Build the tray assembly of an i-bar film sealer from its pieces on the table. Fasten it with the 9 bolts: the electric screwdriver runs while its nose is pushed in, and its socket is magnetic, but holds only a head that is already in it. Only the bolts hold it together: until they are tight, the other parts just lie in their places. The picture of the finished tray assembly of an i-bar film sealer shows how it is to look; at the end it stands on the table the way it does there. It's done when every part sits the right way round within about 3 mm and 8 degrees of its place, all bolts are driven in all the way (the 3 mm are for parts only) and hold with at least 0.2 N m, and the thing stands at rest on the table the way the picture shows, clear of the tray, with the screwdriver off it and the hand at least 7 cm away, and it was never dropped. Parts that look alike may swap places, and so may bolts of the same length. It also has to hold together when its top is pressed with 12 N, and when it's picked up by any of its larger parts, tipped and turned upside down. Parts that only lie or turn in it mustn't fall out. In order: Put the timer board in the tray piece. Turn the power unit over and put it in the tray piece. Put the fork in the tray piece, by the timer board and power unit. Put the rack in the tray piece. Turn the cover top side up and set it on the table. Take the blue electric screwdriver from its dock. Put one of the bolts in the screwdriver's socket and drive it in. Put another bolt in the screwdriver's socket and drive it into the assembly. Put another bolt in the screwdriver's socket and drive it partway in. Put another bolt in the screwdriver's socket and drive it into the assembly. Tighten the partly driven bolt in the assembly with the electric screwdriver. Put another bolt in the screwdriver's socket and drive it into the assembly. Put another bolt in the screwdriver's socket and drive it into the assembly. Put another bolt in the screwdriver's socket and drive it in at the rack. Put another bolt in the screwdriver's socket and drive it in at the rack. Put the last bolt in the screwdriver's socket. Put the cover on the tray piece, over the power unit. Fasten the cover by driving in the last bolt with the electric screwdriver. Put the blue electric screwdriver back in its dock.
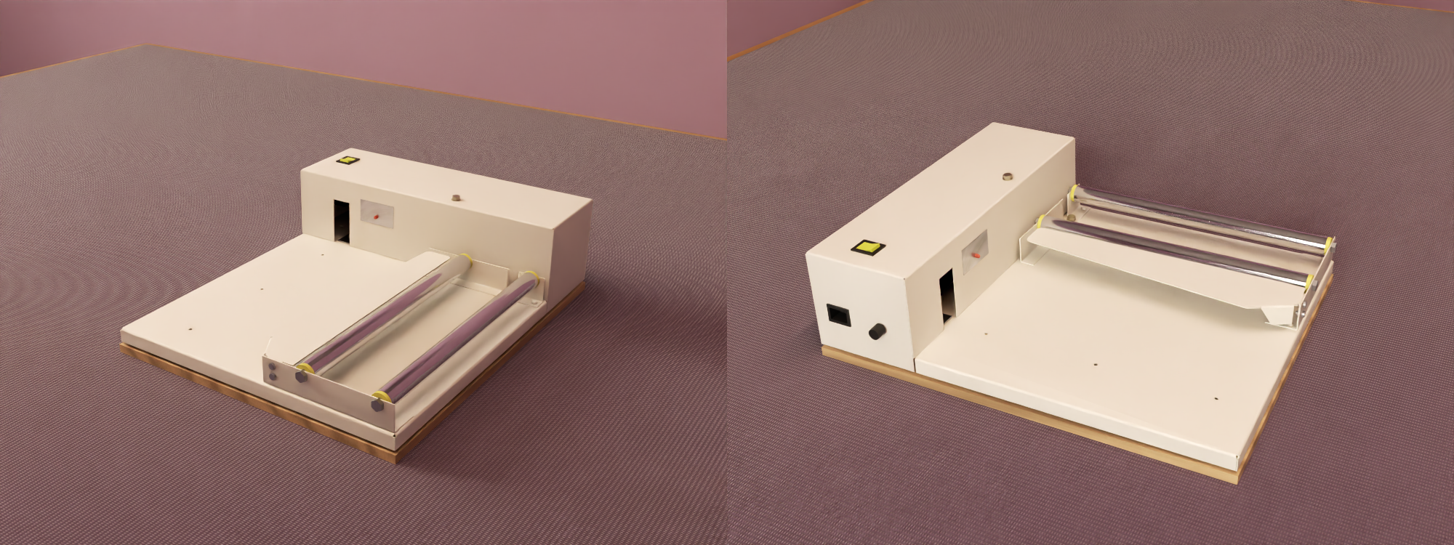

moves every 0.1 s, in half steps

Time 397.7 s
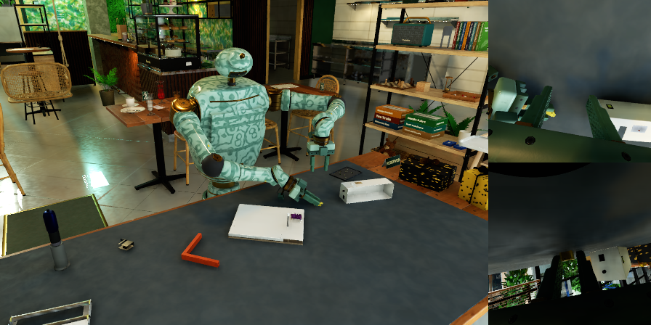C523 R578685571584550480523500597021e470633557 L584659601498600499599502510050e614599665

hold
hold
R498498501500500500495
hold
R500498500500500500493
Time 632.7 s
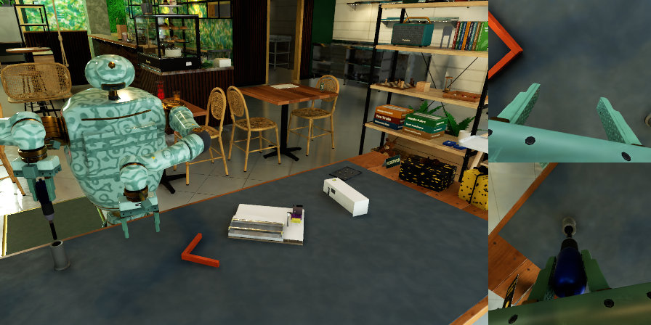C523 R351622475501600499600499502035e280575484 L419659478502600501406502466083e459601540

R499474503
R498484501
hold
hold
hold
hold
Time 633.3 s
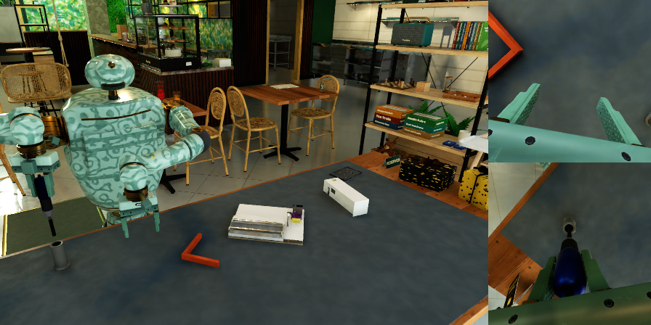C523 R351620475501600499600499502035e281573484 L419659478502600501406502466083e459601540

hold
hold
hold
R499496503
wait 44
R501496502
R499490503 L499490503
R500478504 L499478503e494488505
R500466504e500482500 L501466502e487478511
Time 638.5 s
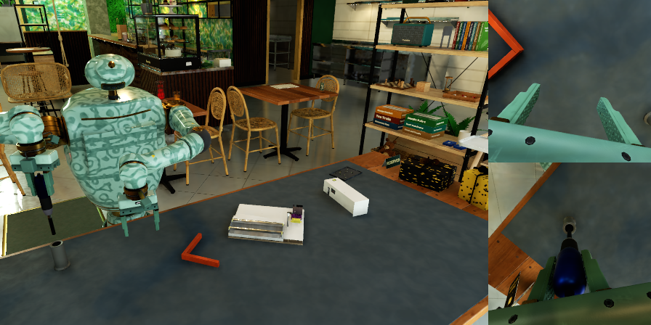C523 R351618476501600499600499502035e280572484 L419657478502600501406502466083e459600540

R500456504e502476499 L499456503e483468510
R497450504e500466504 L499452503499500498500e481462511
R498440501e499452507 L500444500e479452512
R500434500e502444508 L498436501e476444516
R501430502e502436508 L499430503e473438517
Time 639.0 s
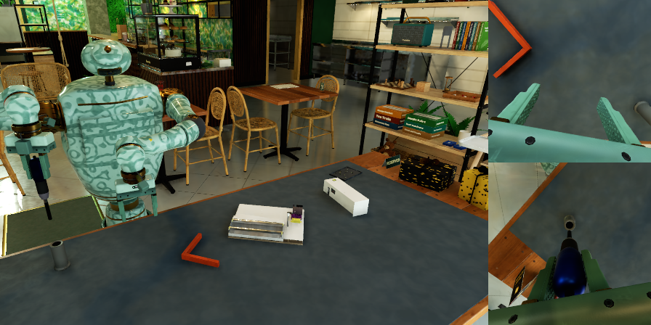C523 R351604476501600499600499502035e281561486 L419642479503600501406503466083e454589542

R499426503e501432506 L501428502e469434519
R498426501e501432506 L501428502e466432521
R500424500e502430504 L501426502498500501500e462430523
R501428502e500432500 L501430502e458434524
R501430502e499434498 L501432502e456438523
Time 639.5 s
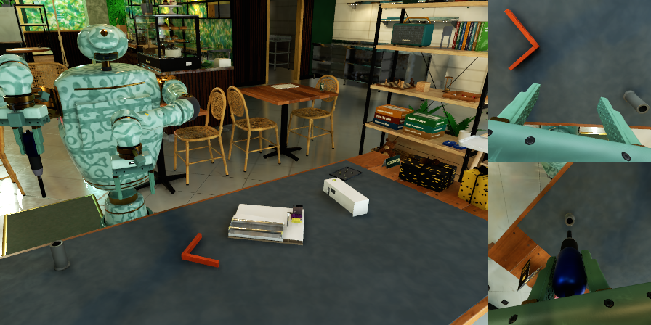C523 R351585476501600499600499502035e282544489 L419623478503600501406503466083e450571544

R500436500e500438496 L501438502e454442524
R500446500e498446492 L500448504e456450523
R500452500e497452490 L502454504498500501500e457458525
R501462502e498462487 L502464504e458470523
R501472502e498472487 L499474503e461478521
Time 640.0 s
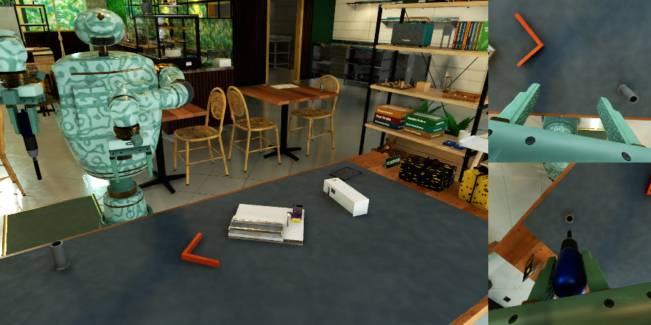C523 R351571476501600499600499502035e283532490 L419610478503600502406503466083e445559546

R500484500e498484487 L500486504e467488520
L502496504e473496517
Re498500492 L501500502498500501500e480500514
hold
hold
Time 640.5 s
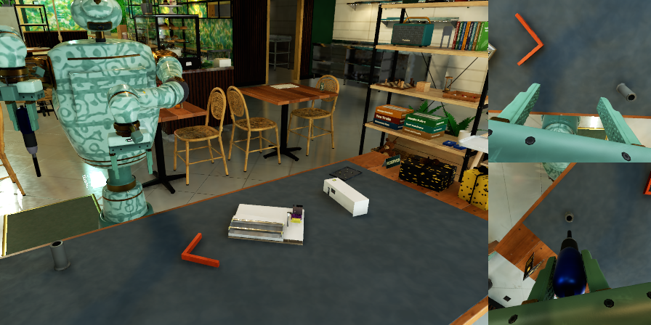C523 R351569476501600498600499502035e282530488 L419608479502600501406502466083e441558548

L501500502
hold
hold
hold
hold
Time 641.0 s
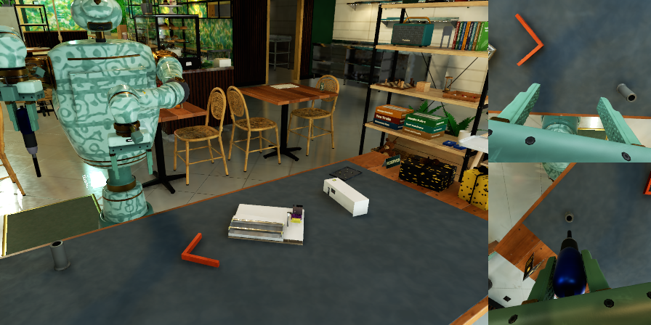C523 R351569476501600499600499502035e282530489 L419608479502600501406502466083e441559548

hold
hold
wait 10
B500501500
B501506500
B501512500
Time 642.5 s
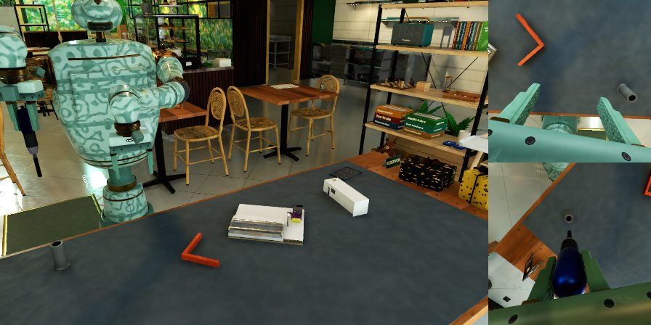C523 R352569476501600499600499502035e283530489 L419608479502600501406503466083e442559548

B502519499
B503525499
B503531499
B503537499
B504543499
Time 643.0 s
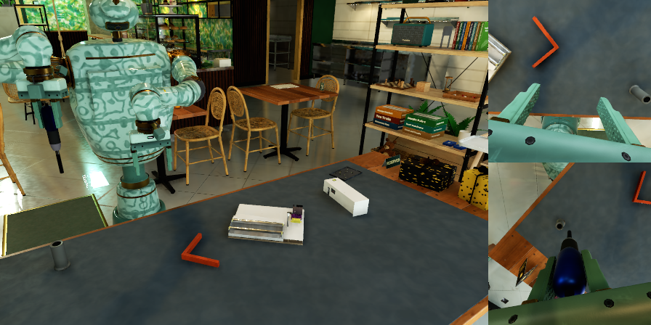C523 R364570482501600499600499502035e296530496 L432608485502600501406503466083e455559555

B505548499
B505552499
B506557498
B506561498
B506564499
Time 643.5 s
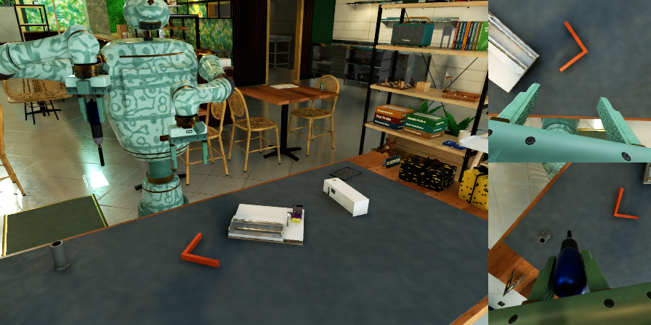C523 R393569497501600499600499502035e321530509 L460608499502600501406502466083e480559567

B507568499
B507569498
B507572498
B508572498
B508572498
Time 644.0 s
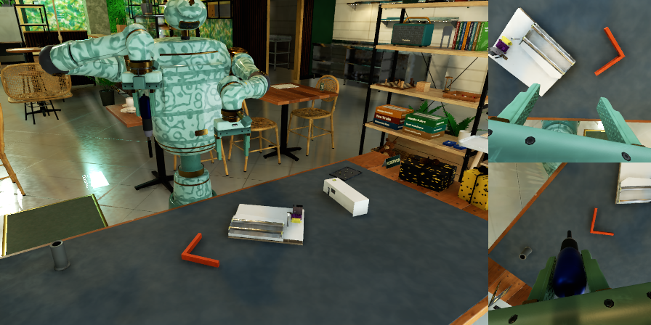C523 R427569513501600498600499501035e355530525 L494608515502600501406502467083e514559583

B507571498
B507571498
B507570498
B507568498
B507565499
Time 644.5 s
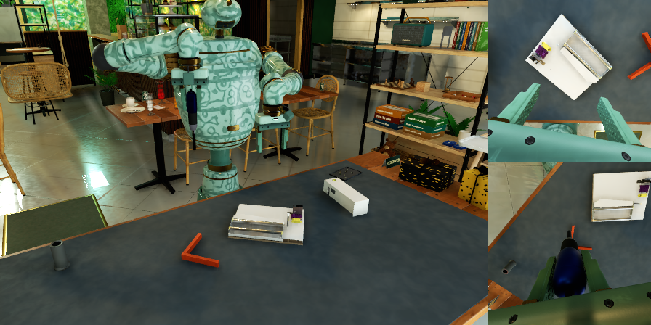C523 R457569528501600498600499500035e388530542 L524608529502600501405502468083e548559598

B506563499
B506559498
B505555498
B505549499
B505545499
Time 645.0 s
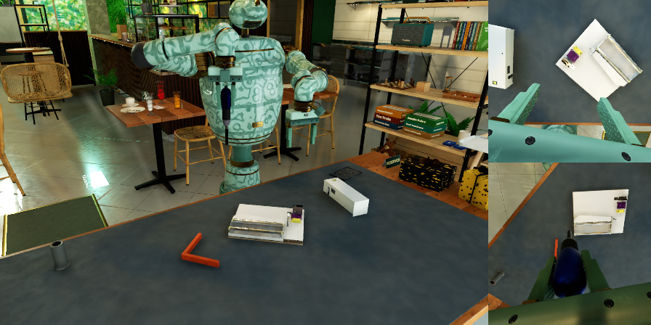C523 R486569542501600498600499500035e415530556 L554608543502600501405502468083e576559611

B504539499
B503534499
B503528500
B502522500
B501515500
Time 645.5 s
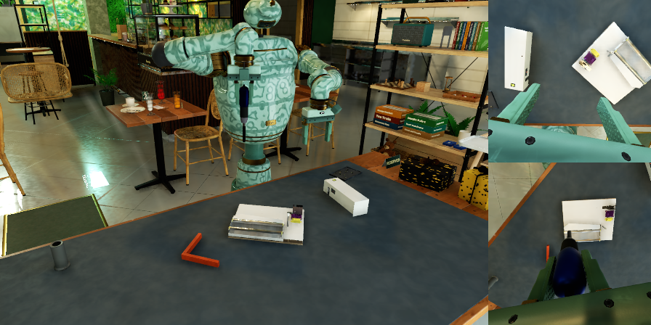C523 R499569548501600498600499499035e431530563 L567608549502600501405502468083e591559618

B501508499
hold
hold
hold
hold
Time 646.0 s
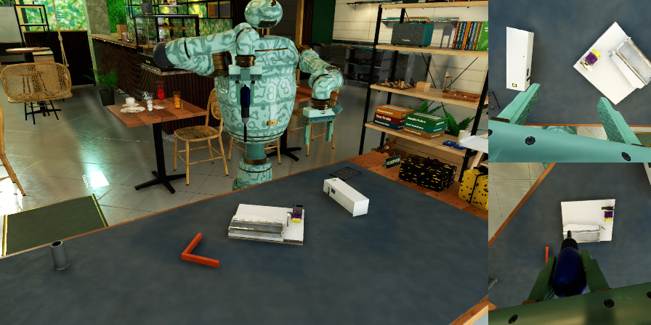C523 R500569549501600499600499499035e432530564 L568608550502600501405502469083e593559618

hold
hold
hold
hold
hold
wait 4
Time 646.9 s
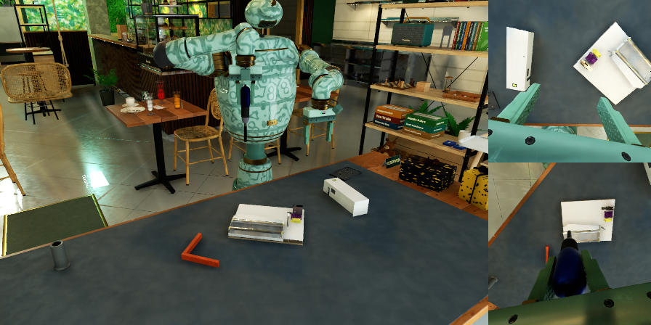C523 R501569549501600498600499499035e432530564 L568608550502600501405502469083e593559618

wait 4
L501500502500498500503
L504502509500492500500
L511508519500482500509
L522518536500468500500
L530526550500452500508
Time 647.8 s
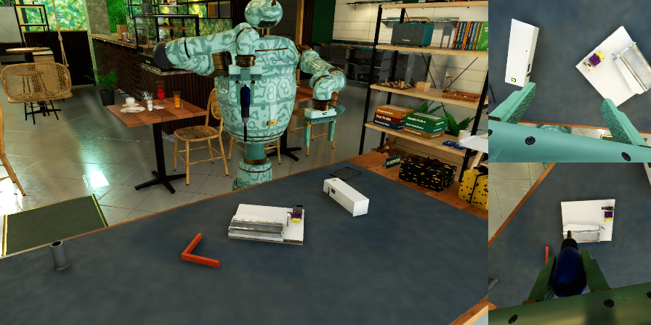C523 R500569549501600499600499499035e432530564 L571610553502600501410502456095e599561621

L541536562500436500500
L545542571500428500500
L547546575501422502500
L548546577501420502500
L551544578503420501500
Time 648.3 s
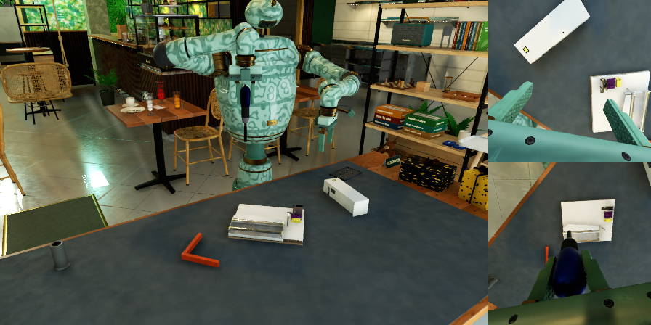C523 R501569549501600499600499499035e432530564 L583622572501600501457501410103e620567635

L551544580503420501505
L549544579502420499500
L548546581502418499497
L550546582501418502500
L552546581501420502500
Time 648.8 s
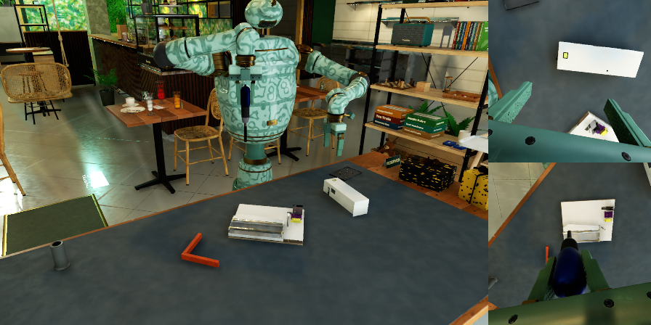C523 R501569549501600499600499499035e432530564 L595632591500600502522502403105e635571654

L552548581500420500500
L549548579502422499500
L548546577503422501500
L546546578500420500500
L546546578500420500500
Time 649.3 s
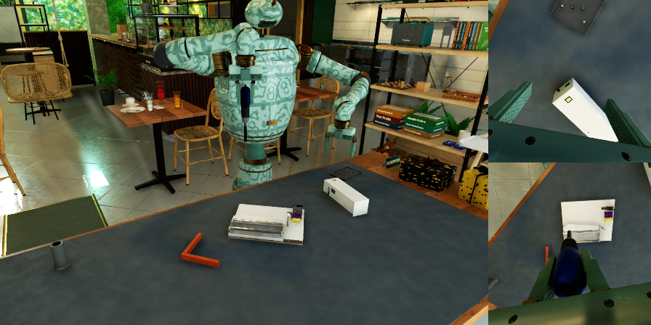C523 R501569549501600499600499499035e432530564 L609646615499600501586502450105e643573675

L550546580500420500500
L551546580500420500500
L551546578500422500500
L548544577500422500500
L546542578500424500500
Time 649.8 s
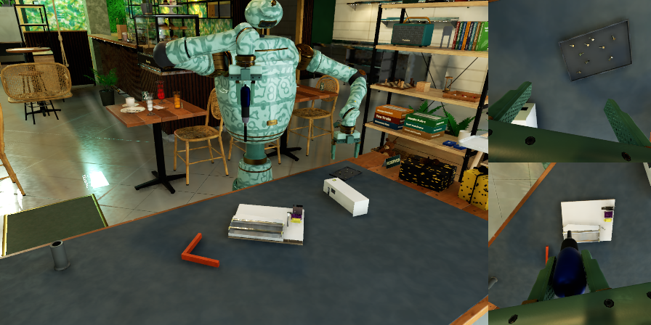C523 R501569549501600499600499499035e432530564 L621658634498600500599502514105e645573696

L541538571500432500500
L535532559500444500500
L525522539500460500500
L516512524500476500500
L508504512500488500500
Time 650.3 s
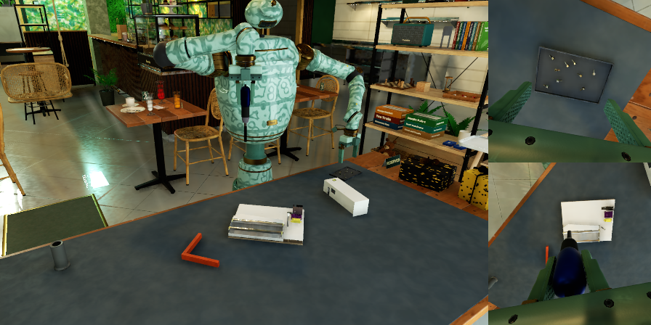C523 R501569549501600498600499499035e432530564 L630667649499600499578502563105e645571707

hold
hold
hold
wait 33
L500500500500500500470
L500502500500494500500
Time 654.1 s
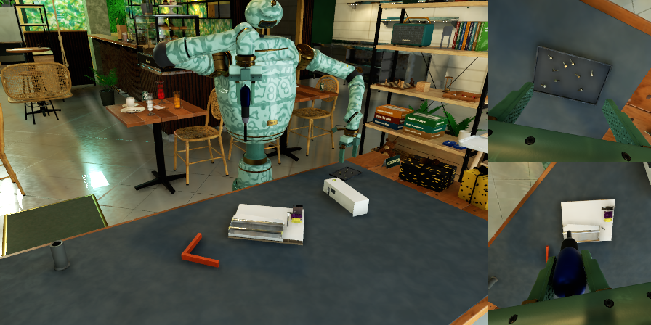C523 R501569549501600498600499499035e432530564 L630667650499600499576502564084e645571707

L500502500500484500460
L499508498499464498460
L497514495501446497460
L497518495502428499477
L499520494501416497500
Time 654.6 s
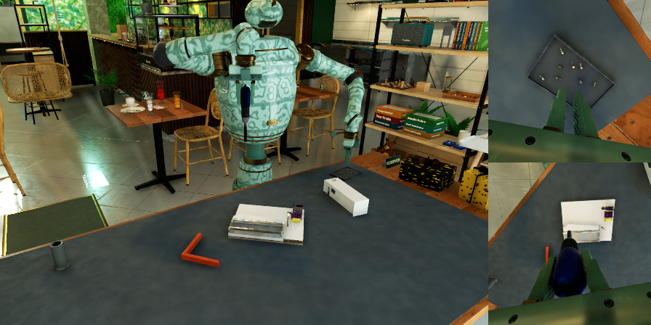C523 R501569549501600498600499499035e432530564 L630670648500600500539500592012e644573705

L498520492499410498500
L497520490498408496500
L497522493498410496500
L497522493498416496500
L497524493499430498500e495516485
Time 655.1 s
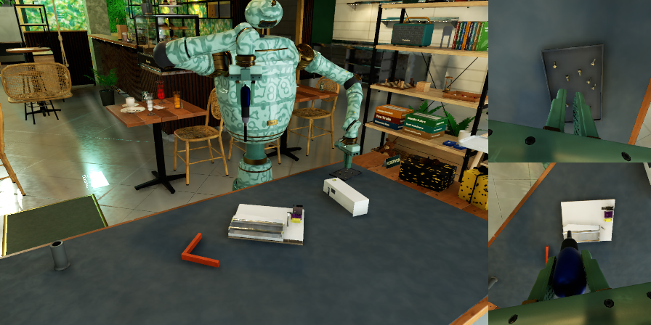C523 R501569549501600498600499499035e432530564 L629676645503600500460501592012e642579703

L497524495499446498500
L498518496499468498500
L500512500500484500500
L500506500
hold
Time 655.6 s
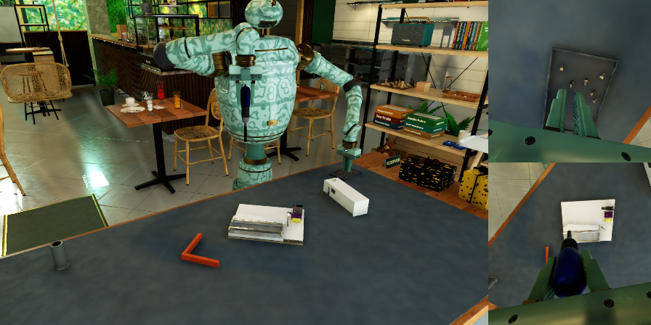C523 R501569549501600498600499499035e432530564 L629680644504600501441501581012e641582700

L500500500
hold
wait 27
L501500502499500498497
L501504502
L499508503500502500500
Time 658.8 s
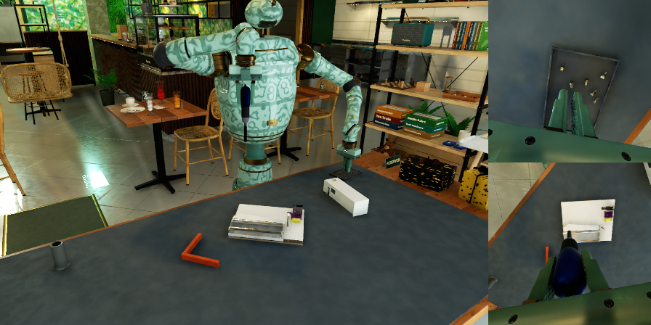C523 R501569549501600498600499499035e432530564 L629681644504600501442502581008e641582700

L499510503
L501510502500502500500
L501510502
L500508500
L500508500
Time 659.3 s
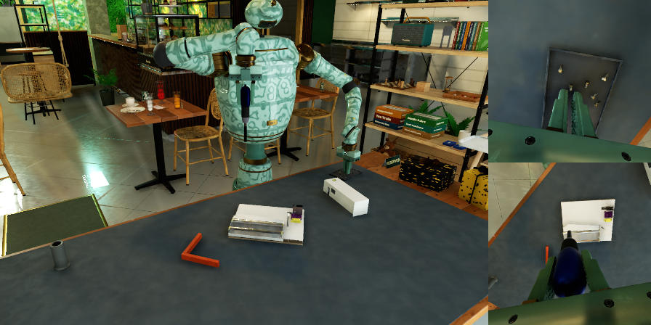C523 R501569549501600498600499499035e432530564 L629684644504600501443502582008e640584700

L500506500
L498506501
L498506501
hold
L501504502
